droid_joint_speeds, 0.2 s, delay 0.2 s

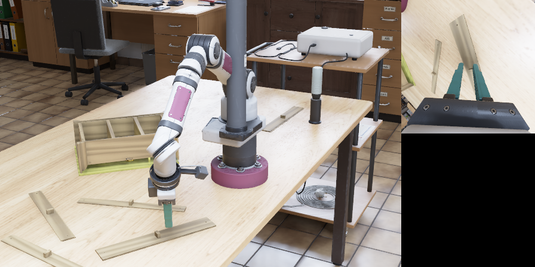R joints -97 54 77 -35 85 45, -7 402 820, 22 -35 -91, -49 77 -42, 23. Camera -715 1460 1517, 47 -81 -35, -87 -49 -2

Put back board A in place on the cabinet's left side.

[0.24, -0.22, 0.31, 0.46, -0.46, 0.38, 0.72]
